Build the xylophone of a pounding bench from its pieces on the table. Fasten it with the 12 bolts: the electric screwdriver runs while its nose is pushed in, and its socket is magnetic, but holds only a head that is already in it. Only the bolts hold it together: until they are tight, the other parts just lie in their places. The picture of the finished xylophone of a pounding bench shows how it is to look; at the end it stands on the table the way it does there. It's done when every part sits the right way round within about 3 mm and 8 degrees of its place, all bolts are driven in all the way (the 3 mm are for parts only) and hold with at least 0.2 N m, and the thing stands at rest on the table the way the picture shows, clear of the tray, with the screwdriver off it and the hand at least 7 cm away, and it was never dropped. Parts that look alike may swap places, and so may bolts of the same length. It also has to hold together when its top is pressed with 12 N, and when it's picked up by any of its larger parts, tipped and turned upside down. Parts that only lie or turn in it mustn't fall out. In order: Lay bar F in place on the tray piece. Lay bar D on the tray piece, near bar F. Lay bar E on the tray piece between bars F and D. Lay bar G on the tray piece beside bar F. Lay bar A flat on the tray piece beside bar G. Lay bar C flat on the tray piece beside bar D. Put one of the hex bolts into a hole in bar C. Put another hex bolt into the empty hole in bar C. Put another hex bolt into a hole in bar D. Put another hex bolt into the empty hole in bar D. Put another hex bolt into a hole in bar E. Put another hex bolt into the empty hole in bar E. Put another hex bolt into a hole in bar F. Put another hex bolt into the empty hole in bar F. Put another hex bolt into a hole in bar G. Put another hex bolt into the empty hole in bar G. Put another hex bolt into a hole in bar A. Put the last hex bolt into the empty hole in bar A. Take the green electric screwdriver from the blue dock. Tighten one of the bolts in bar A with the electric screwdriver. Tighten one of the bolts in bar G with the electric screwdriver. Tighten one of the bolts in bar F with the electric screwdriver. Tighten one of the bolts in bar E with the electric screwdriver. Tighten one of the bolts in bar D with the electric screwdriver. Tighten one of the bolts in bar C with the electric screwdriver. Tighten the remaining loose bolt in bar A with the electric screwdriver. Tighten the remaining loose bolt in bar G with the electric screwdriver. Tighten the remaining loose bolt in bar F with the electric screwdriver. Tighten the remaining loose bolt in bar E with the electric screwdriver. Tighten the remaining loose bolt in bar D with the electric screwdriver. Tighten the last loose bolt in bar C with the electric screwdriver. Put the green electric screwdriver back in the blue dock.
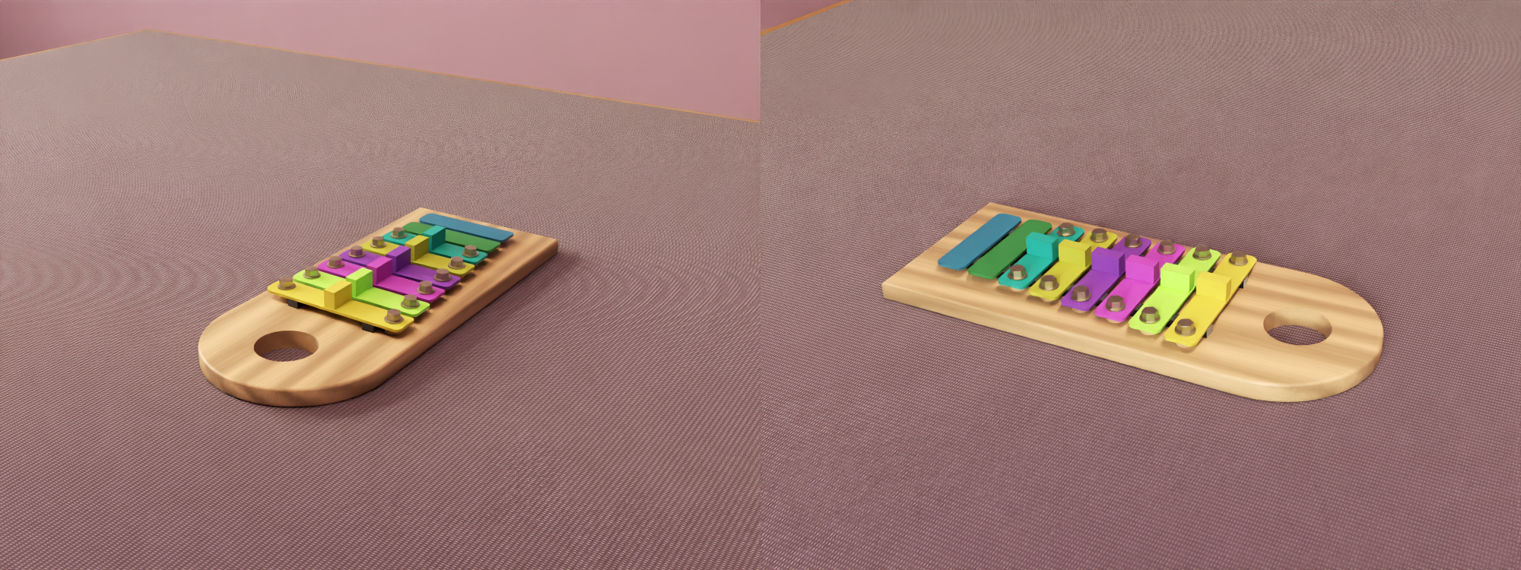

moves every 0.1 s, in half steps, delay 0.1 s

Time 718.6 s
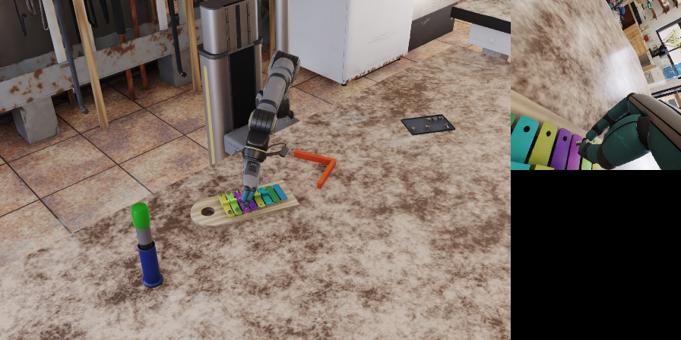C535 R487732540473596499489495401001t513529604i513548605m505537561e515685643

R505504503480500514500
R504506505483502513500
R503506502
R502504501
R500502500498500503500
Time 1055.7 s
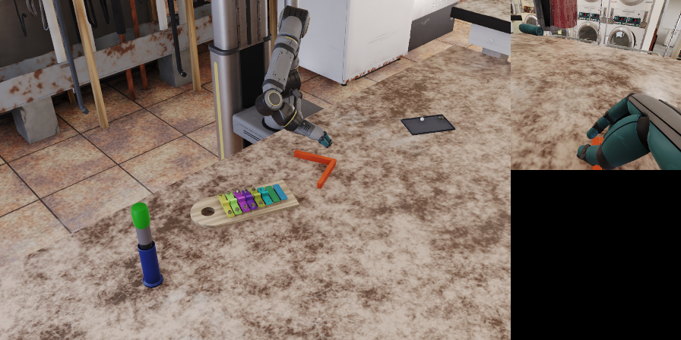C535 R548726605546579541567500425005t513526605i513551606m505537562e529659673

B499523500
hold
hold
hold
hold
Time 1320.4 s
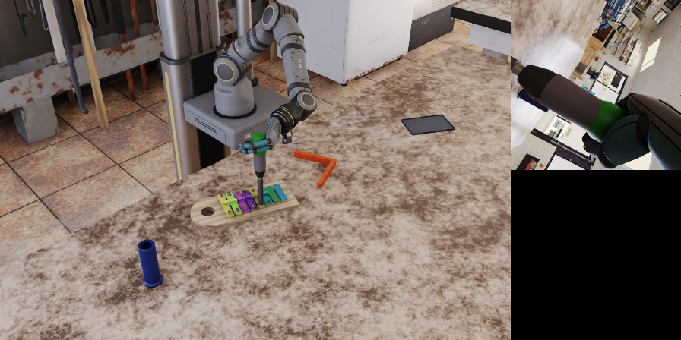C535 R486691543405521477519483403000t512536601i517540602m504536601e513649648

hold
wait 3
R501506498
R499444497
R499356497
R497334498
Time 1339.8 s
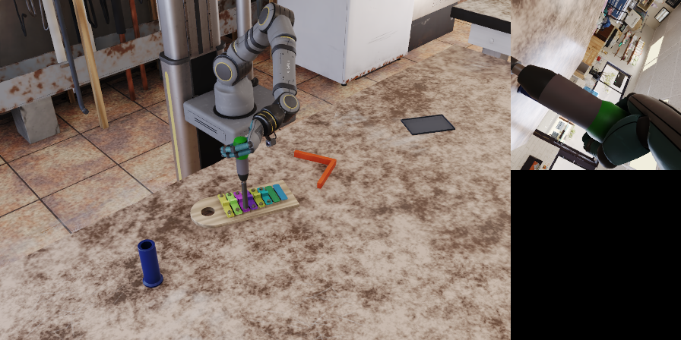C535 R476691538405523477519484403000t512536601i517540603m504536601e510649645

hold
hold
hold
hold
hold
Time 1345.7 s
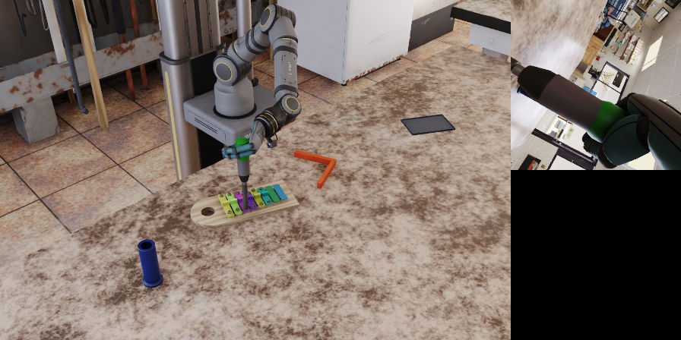C535 R476691538405522477519483403000t512536601i517540603m504536601e511649645

R498336496
R496340500
R495402501
R497462501
hold
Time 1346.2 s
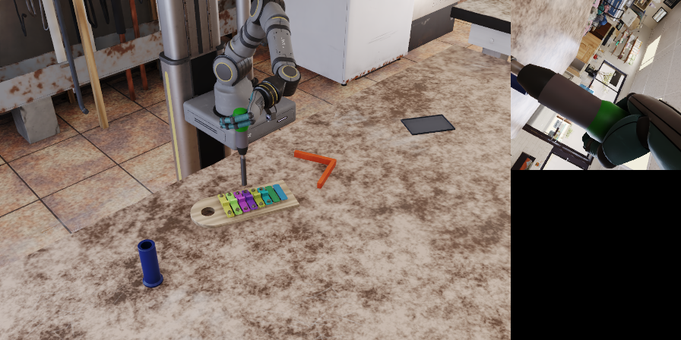C535 R476669537405521477520484403000t512536601i517540603m504536601e503642649

Rt506518492
hold
R500500500500500500500
Re492498498
Re480494495
Re472490492
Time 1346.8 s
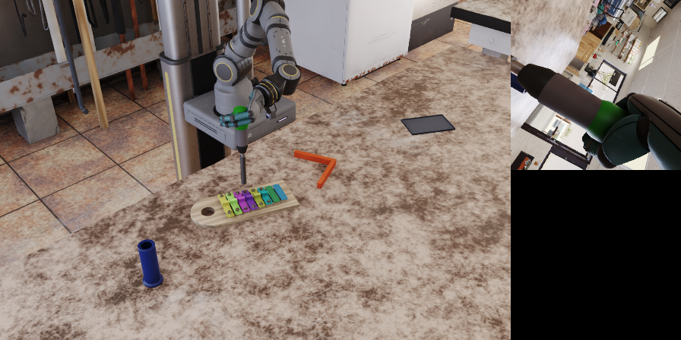C535 R476669537405520477520484403000t512536601i517540603m504536601e503642649

hold
Re481492496
R500498500
hold
hold
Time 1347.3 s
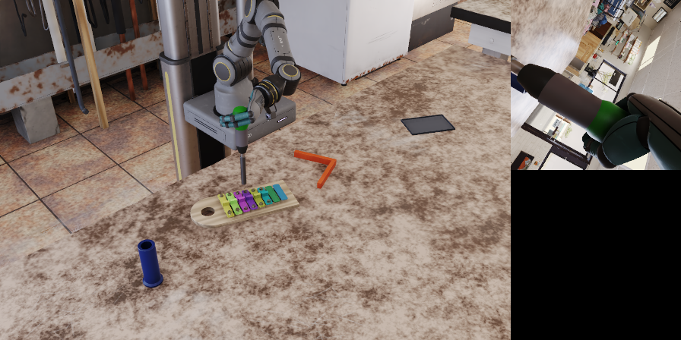C535 R476669537405520477520484403000t512536601i517540603m504536601e499641648

hold
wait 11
R496508500
R488520500499500497500
R476540497499500495500
R467558497498500492500
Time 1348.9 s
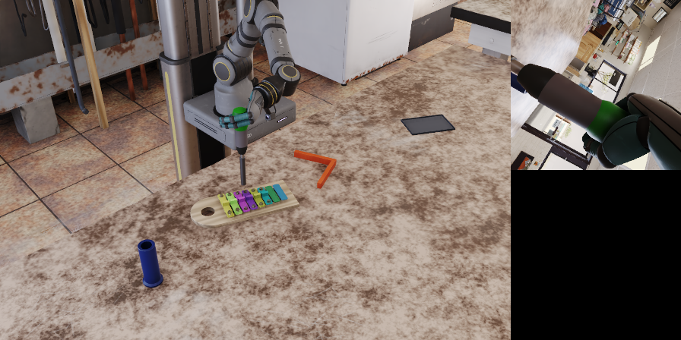C535 R475670537405520477520484403000t512536601i517540603m504536601e499641648

R463568496498500492500
R470568496498500492500
R479556497
R488544497
R496530500
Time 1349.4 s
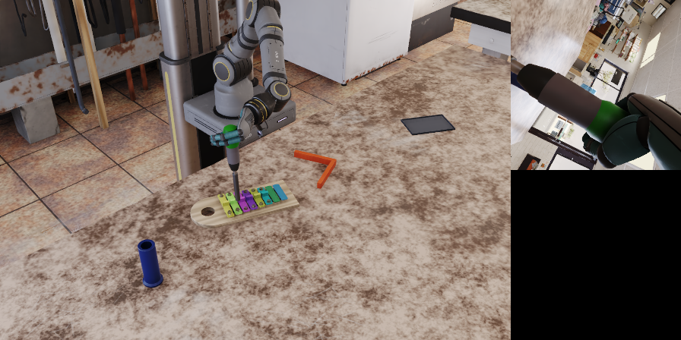C535 R469683536406524477519481404000t512536601i517540603m504536601e501643645

R500520500
hold
R500504500
hold
hold
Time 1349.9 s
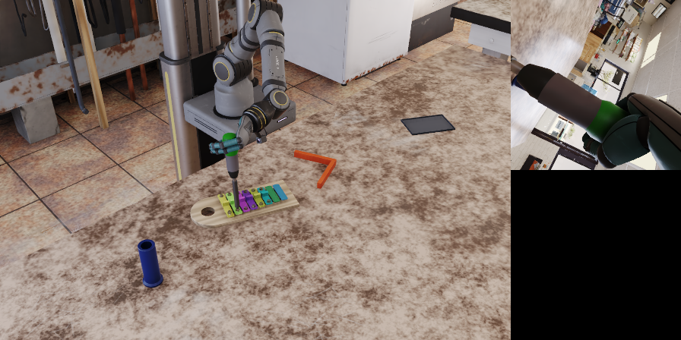C535 R469687536406525477519481404000t512536601i517540603m504536601e502644644

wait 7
R501502498
R501504498499500497500
R501506498
R500506500
R500506500
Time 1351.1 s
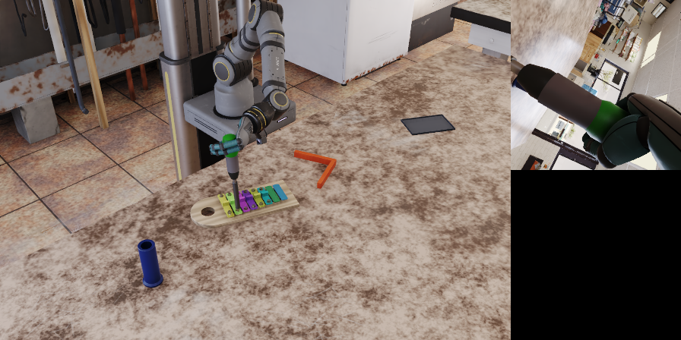C535 R469688536406525477518481404000t512536601i517540603m504536601e502645643

R500504500
R500506500
R501510498
R501512498
R501512498
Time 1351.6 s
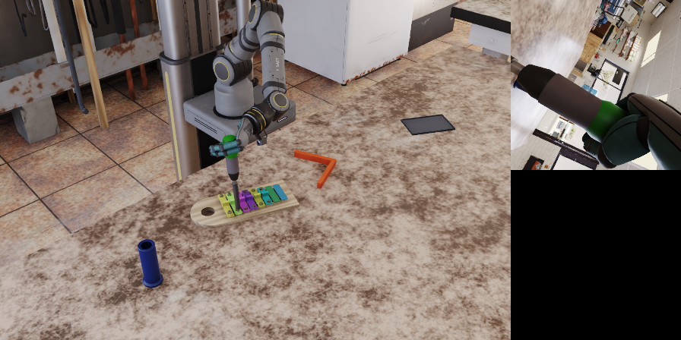C535 R469689536406526477518480404000t512536601i517540603m504536601e503645643

hold
hold
R501506498
hold
hold
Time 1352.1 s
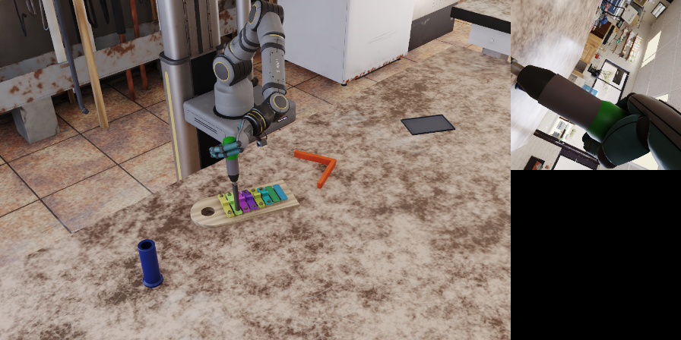C535 R469690536406526477518480404000t512536601i517540603m504536601e503645643

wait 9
R503502499
R503500499
R504500500501500503500
R505504499500500504500
R509508496501500505500
R513510494503500507500
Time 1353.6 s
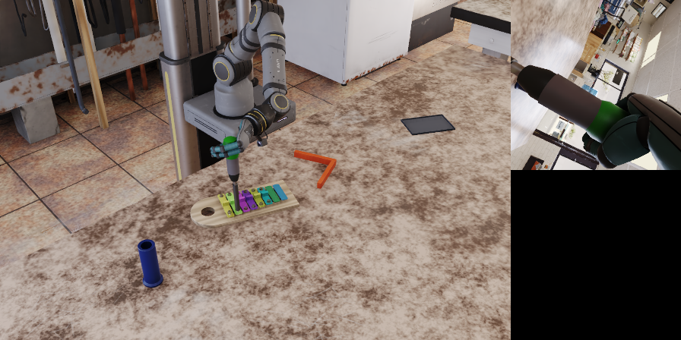C535 R469690536406525477519481404000t512536601i517540603m504536601e503646642

R515508490505500508500
R515508490506500510500
hold
R505506496502500504500
R500506500
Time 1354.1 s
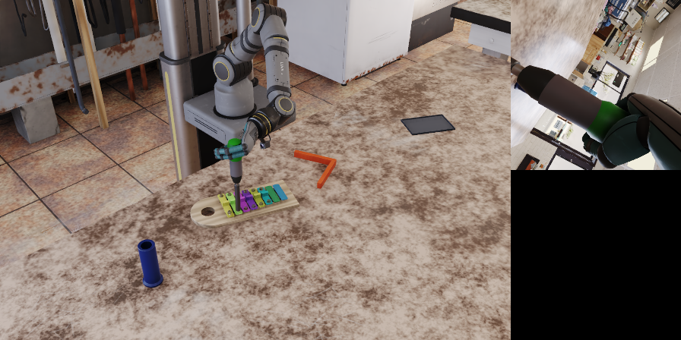C535 R472690535405521477519484403000t512536601i517540603m504536601e504647641

hold
hold
hold
hold
hold
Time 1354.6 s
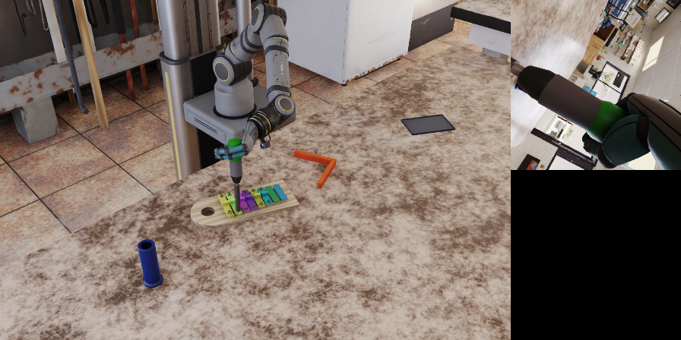C535 R472690535405522477519484403000t512536601i517540603m504536601e504647641

hold
hold
hold
hold
hold
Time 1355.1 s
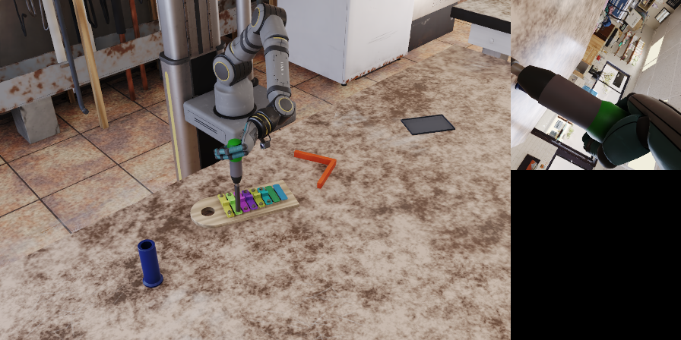C535 R472690535405522477519484403000t512536601i517540603m504536601e504647641

hold
hold
hold
R500506500
R500510500
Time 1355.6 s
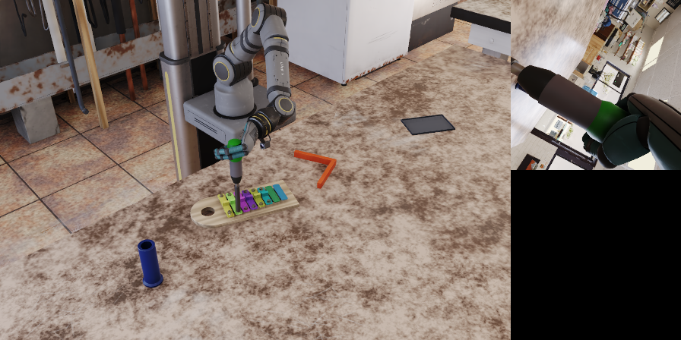C535 R472690535405522477519484403000t512536601i517540603m504536601e504647641

R501514498
R501514498
hold
R498512499
R498512499
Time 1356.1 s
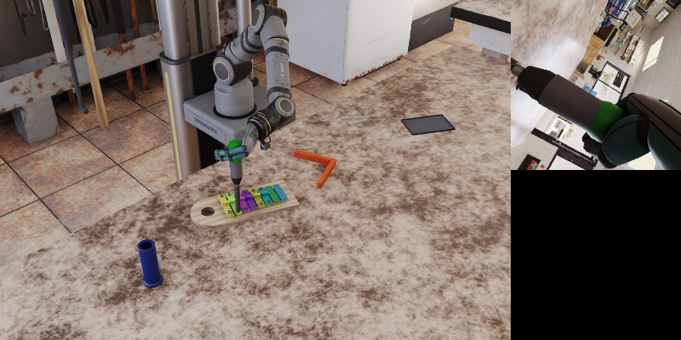C535 R472691535405522477519484403000t512536601i517540603m504536601e505647641

hold
hold
hold
hold
R501510498
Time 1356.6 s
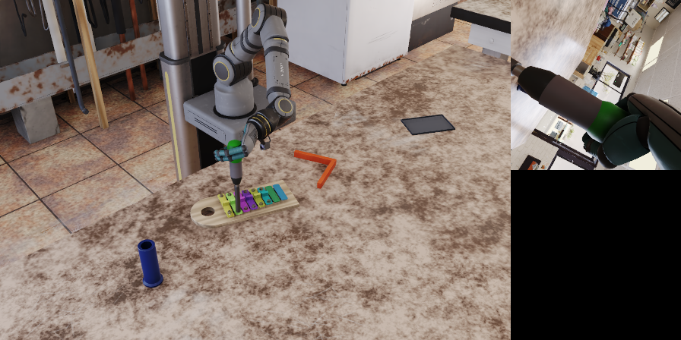C535 R472692535405523477519484403000t512536601i517540603m504536601e505647641

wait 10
R499508497
R499444497
R499356497
R498334499
R496376502
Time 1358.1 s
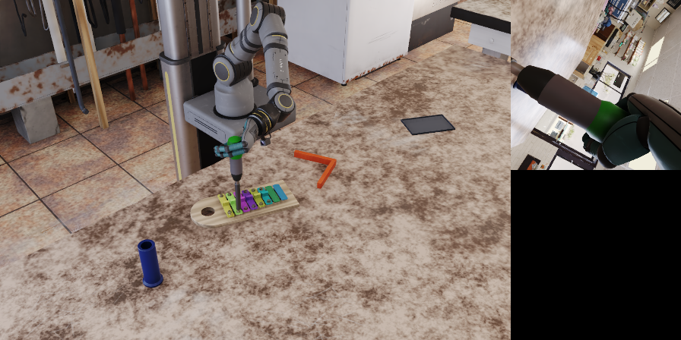C535 R472685535405522478519485403000t512536601i517540603m504536601e502645643

hold
hold
hold
R500496500
hold
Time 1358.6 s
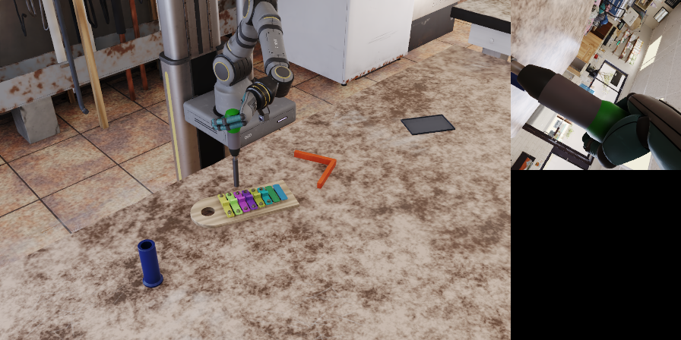C535 R471669535405521477520484403000t512536601i517540603m504536601e498641646

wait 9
R497502501
R491512499498500496500
R479526499498500492500
R463548496497500486500
R451562496498500485500
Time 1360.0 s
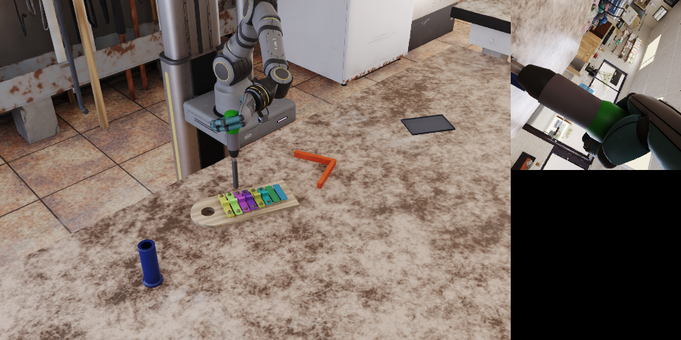C535 R470672535405523477519483403000t512536601i517540603m504536601e498641646

R449568495496500484500
R457564498497500486500
R473554498
R485542498
R496528500
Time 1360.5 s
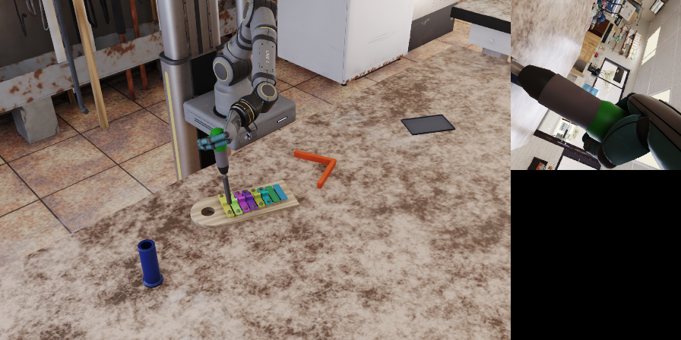C535 R462684534407530477518479404000t512536601i517540603m504536601e499643643

R500518500
hold
hold
hold
hold
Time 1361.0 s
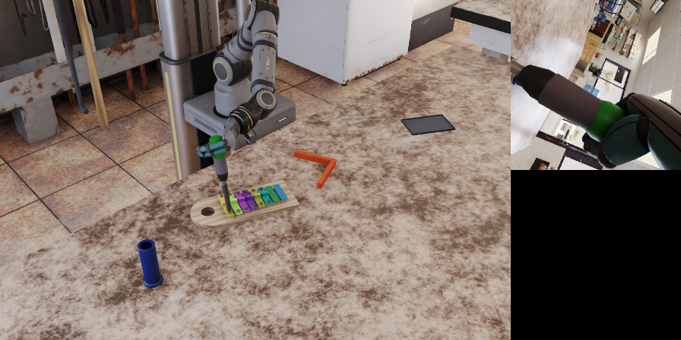C535 R461688534408530477517479404000t512536601i517540603m504536601e500644642

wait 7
R500502500499500497500
R500506500
R500508500
R500506500
R502504501
R502504501
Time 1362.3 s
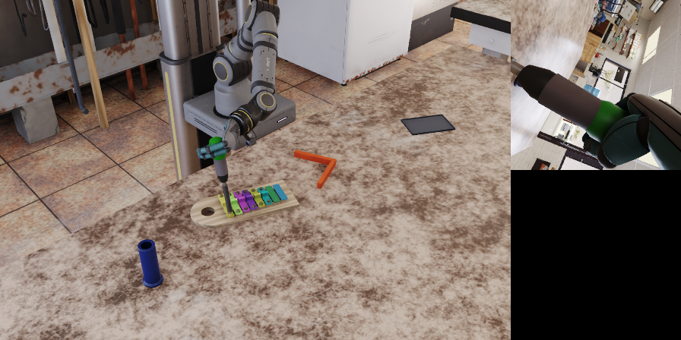C535 R461689534408531477517479404000t512536601i517540603m504536601e500644642

R502506501
R503510499
R501512498
R501514498
hold
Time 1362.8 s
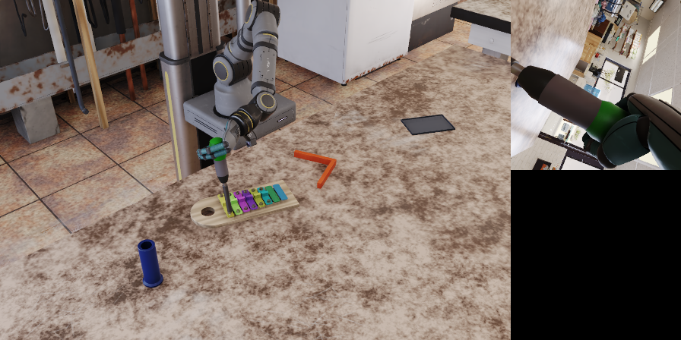C535 R461690534408532477517478404000t512536601i517540603m504536601e500645641

hold
hold
hold
hold
hold
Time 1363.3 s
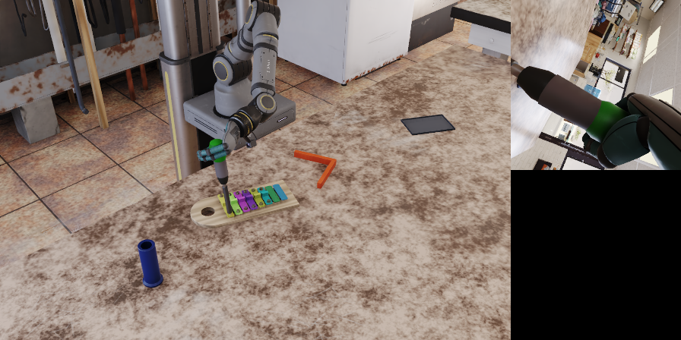C535 R461691534408532477517478404000t512536601i517540603m504536601e500645641

hold
hold
hold
hold
hold
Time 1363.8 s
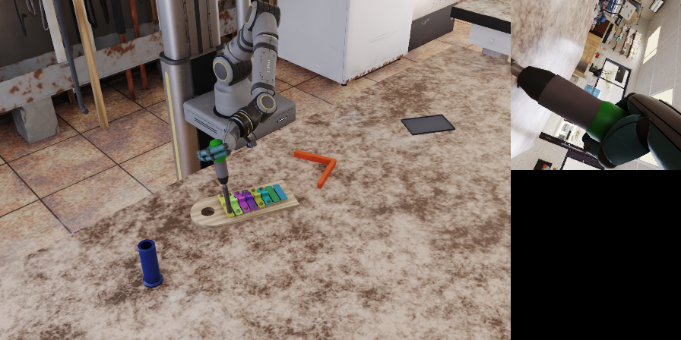C535 R461691534408532477517478404000t512536601i517540603m504536601e500645641

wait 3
R503502499
R505500499501500503500
R511498497503500507500
R517500494503500511500
R520504493504500512500
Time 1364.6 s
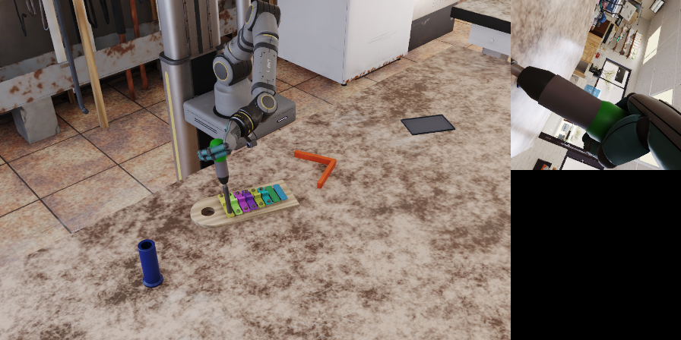C535 R462690534408531477517479404000t512536601i517540603m504536601e501645641

R520506491504500512500
R518508490506500510500
R518508490506500510500
hold
hold
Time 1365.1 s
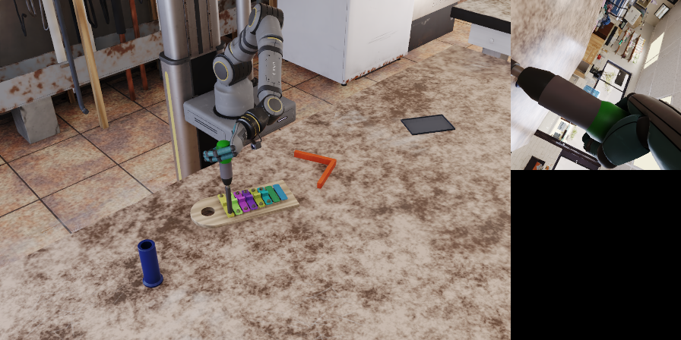C535 R465690533406525478519483403000t512536601i517540603m504536601e503647640

R504506498500500504500
R503506499
hold
hold
hold
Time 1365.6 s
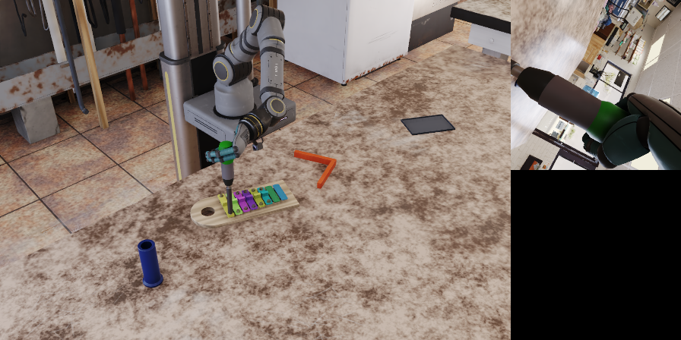C535 R467690533405523478519484403000t512536601i517540603m504536601e503648639

hold
hold
hold
hold
hold
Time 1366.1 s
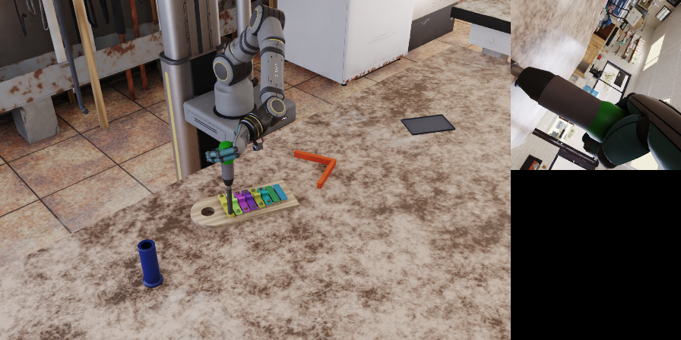C535 R467691532405523478519484403000t512536601i517540603m504536601e503648639

hold
R501504498
hold
R501506498
R500510500
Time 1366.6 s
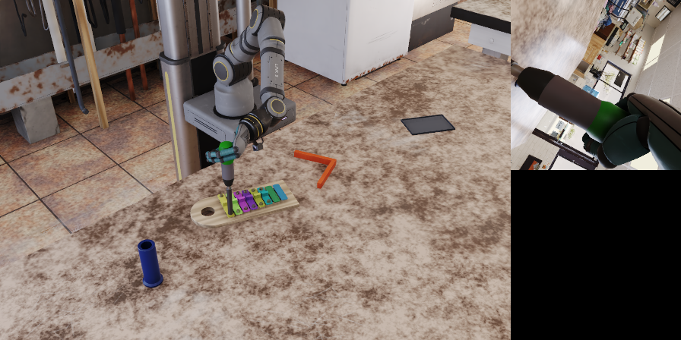C535 R467691532405523478519484403000t512536601i517540603m504536601e503648639

R500512500
R500514500
hold
R499512497
R499512497
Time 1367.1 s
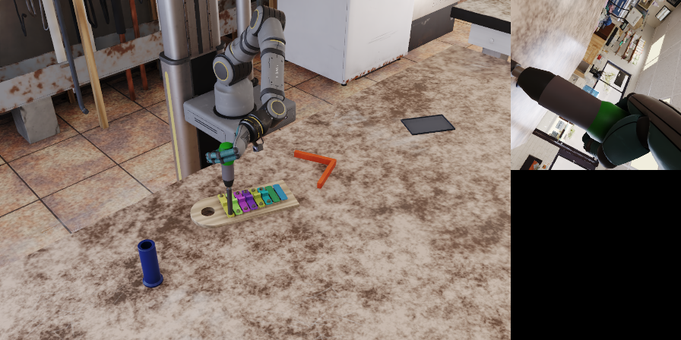C535 R467692533405523478519484403000t512536601i517540603m504536601e504648639

hold
hold
hold
R500510500
hold
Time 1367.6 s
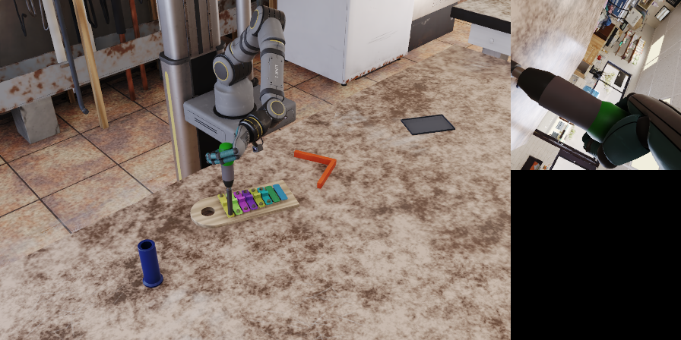C535 R467692533406524477519484403000t512536601i517540603m504536601e504648639

hold
hold
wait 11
R499452497
R499366497
R498336499
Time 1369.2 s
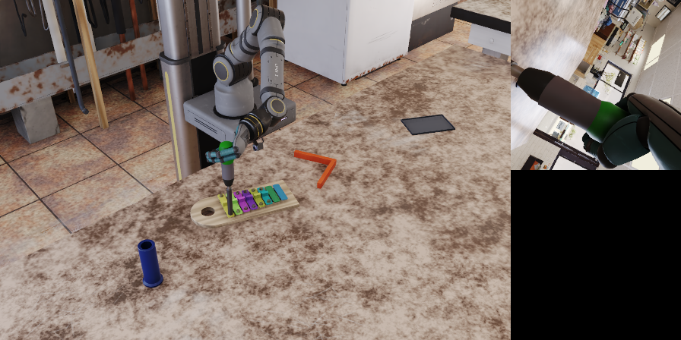C535 R467686532405523478519484403000t512536601i517540603m504536601e502646641

R496372502
R497438501
hold
hold
hold
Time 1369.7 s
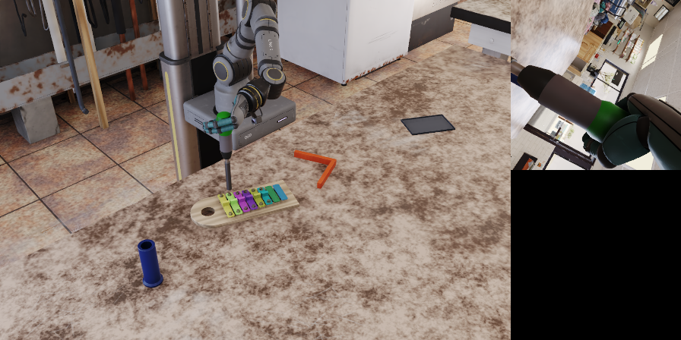C535 R467670532405523478519484403000t512536601i517540603m504536601e498642644

hold
hold
R500498500500500500500
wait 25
Rt506517493
hold
hold
Rt506518492
hold
R505494503501498498500
R516486505504496498500
R533476511509492493500
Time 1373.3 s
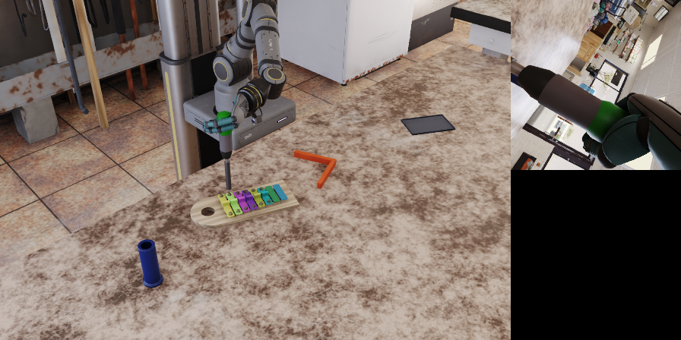C535 R467669533405522477520485403000t512536601i517540603m504536601e497641645

R554468516512490491500
R575466522519486488500
R594470526523484486500
R603478527525482485500
R600486527525482485500
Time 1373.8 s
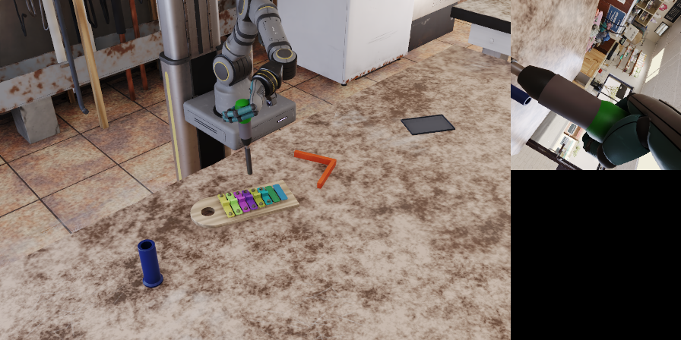C535 R480664536409531472527493404000t512536601i517540603m504536601e495639649

R583492521522486487500
R562494516517490491500
R539496509510494494500
R520498505
hold
